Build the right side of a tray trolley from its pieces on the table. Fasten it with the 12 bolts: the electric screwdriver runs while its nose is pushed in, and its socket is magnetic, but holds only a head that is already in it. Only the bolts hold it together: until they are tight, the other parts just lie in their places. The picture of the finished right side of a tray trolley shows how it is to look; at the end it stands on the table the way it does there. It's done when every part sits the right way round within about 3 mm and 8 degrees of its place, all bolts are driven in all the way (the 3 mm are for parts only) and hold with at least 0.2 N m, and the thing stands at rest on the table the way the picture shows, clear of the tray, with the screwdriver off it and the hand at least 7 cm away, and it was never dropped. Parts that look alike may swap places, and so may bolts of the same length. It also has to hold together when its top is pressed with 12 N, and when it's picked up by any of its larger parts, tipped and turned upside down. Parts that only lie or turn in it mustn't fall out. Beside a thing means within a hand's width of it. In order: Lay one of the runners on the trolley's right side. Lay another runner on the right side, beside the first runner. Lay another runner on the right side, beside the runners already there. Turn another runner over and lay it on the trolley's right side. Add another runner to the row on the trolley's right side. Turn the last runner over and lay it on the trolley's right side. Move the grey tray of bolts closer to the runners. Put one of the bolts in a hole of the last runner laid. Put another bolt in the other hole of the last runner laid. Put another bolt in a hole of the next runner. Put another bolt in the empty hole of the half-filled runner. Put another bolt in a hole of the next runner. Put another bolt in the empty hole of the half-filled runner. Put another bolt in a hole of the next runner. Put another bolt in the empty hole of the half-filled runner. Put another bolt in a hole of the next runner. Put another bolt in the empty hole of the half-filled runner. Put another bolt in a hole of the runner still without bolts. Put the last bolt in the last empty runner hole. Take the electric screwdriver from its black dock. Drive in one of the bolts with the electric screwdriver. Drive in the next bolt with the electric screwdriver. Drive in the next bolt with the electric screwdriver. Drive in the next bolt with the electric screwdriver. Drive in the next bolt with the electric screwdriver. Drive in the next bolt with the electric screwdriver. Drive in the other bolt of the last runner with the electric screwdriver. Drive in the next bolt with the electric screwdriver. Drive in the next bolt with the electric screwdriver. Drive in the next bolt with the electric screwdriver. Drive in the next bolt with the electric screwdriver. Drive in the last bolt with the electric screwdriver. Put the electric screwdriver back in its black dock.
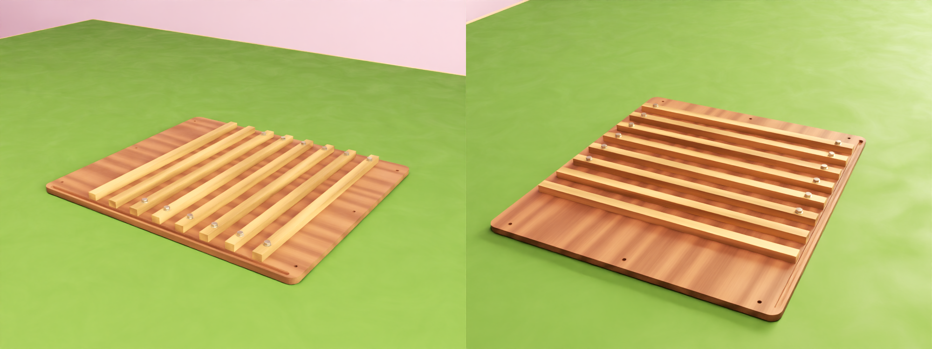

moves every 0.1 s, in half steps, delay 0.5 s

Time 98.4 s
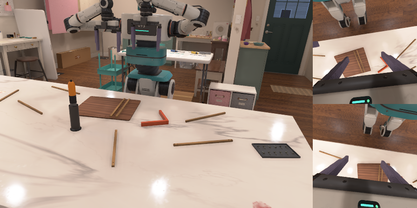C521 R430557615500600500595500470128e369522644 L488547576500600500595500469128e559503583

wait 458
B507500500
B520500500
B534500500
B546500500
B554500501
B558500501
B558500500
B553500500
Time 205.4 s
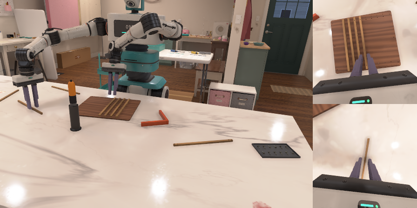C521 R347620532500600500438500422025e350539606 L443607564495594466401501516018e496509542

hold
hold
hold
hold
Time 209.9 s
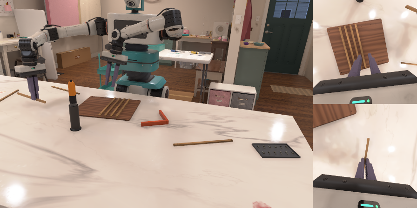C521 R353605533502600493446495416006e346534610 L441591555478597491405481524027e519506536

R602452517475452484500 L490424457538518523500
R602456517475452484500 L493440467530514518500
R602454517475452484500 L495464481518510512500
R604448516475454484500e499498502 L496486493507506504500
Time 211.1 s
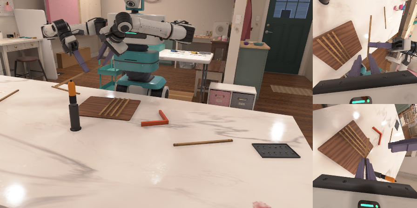C521 R419571543557576469534444424006e340532626 L436556534453571553428434524027e534520533

hold
R500500500499500498500
hold
hold
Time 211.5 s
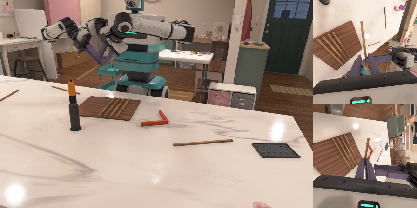C521 R438561547572566477548430447006e343536618 L437556534453571553428434524027e534520533

hold
hold
hold
hold
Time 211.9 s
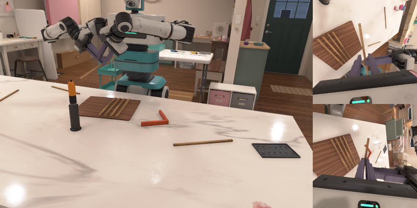C521 R438561547573565477547429448006e343536618 L436556534453571553428434524027e534520533

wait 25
L493510506
L486526516
L483532521
L487524518500498500500
L491514511
L495510505
L497506503
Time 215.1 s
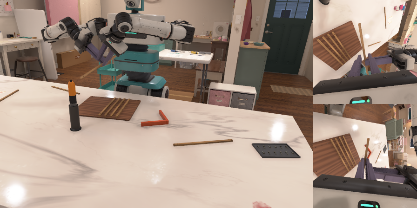C521 R438561547572565477547429448006e343536618 L436557534453571553428434523027e534520533

hold
hold
L500498500500500500474
hold
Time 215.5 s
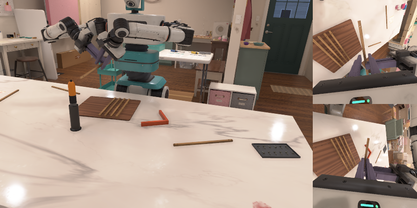C521 R438561547572565477547429448006e343536618 L433563538452571552428435523027e533523533

hold
hold
hold
L500500500
hold
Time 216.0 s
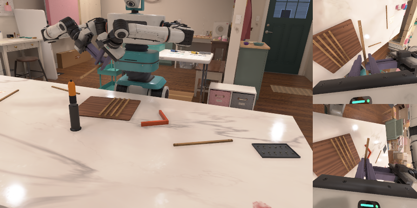C521 R438561547572565477547429448006e343536618 L433563539452571552428435523027e533523533

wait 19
R500500500500500500520
hold
hold
hold
hold
hold
R498498501
R483488505
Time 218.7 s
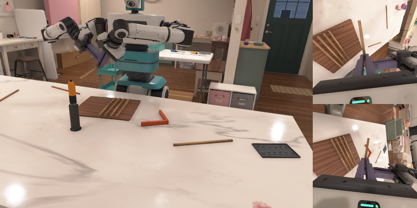C521 R438561547573565477547429448006e343536618 L433563539452571552428435523009e533523533

R463474510500502500500
R437476514506514498500 L507504496495498495500
R414490512512526497503e476480576 L514510492490496488500
R403508509515534494500 L510542499481490476500
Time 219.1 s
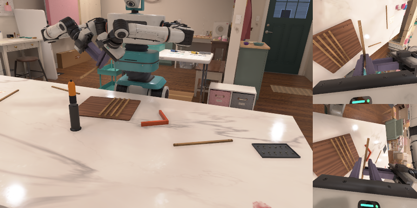C521 R438561547573565477547429448026e343536618 L433563539452571552428435523009e533523533

R400526508517540493500 L502582514472486466500
R400534508519544493500 L496602524468484461500
R400532508519544493503 L499602525468482461500
R400532508519544495495 L499602525468482461500
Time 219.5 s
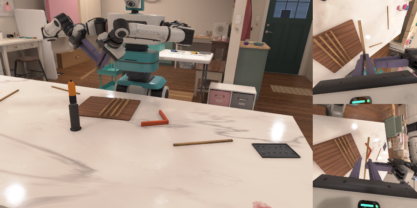C521 R425557549571565472541431441026e339533629 L434564538454574549425438524009e534521533

R402534505519544495500 L496600524466482462500
R400534506519544493500 L495600520469484465500e399490518
R398534508519544493505 L497600518475486472500
R400534508519544493500 L499586511485492484500
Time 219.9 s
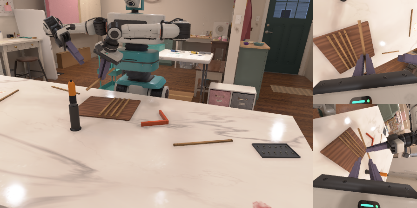C521 R403563551563566459514438423029e337530649 L434584542474593526409467524009e526516533

R400536508519544495500 L501566504
R398534508519544495500 L500542500
R397536511519544495500 L498522501
R395538511519544495500
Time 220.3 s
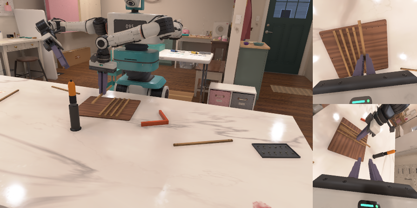C521 R384569553553569450487449415029e337526659 L433604546495600504402495518009e510514536

R398538508519544493500
R399536510519544493500 L500500500
R399534512519544495500 L500500500
R399536512519544495500
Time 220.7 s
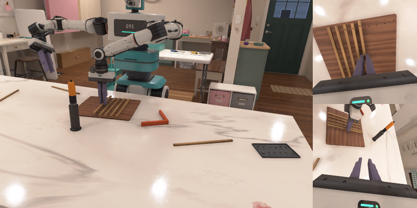C521 R358578555537575445453464420024e339523666 L433617547500600500401500516009e502520538

R399536512519544495500
R399536512519546495500
R402538513519546495500
R404536513517544495500
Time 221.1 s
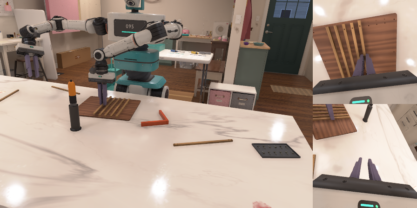C521 R339585557525580445429477433024e339523666 L433617547500600500401500516009e502520538

R403534511517544495500
R403536511519544495500e496518441
R407542510517542495500 Le498498501
R435542504512528499500e503520445
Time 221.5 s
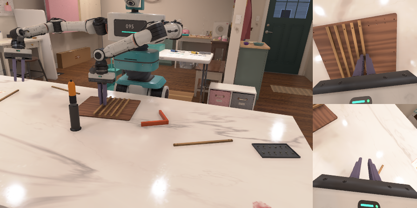C521 R314594560511587453408491463024e337527660 L433617547500600500401500516009e502520538

R471546502506512500500
R490532501502504501500
R496508499
hold
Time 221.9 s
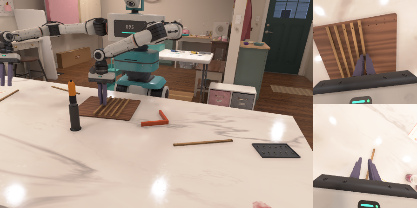C521 R293603563502593463400500494024e337531647 L433617547500600500401500516009e502520538

hold
R500502500
hold
hold
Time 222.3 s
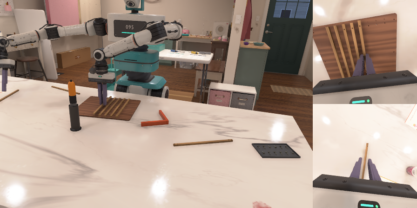C521 R289609563500594466400500500024e337535642 L433617547500600500401500516009e502520538

hold
hold
hold
hold
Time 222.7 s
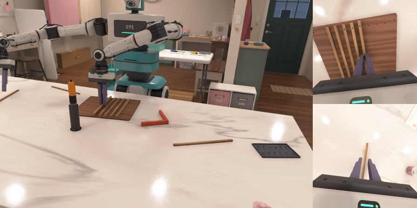C521 R289609563500594466400500500024e337535642 L433617547500600500401500516009e502520538

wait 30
L500500500499500498500
L499502502
L499504502
L500504500
L500504500
L500506500
L498506501
L500506500500500500500
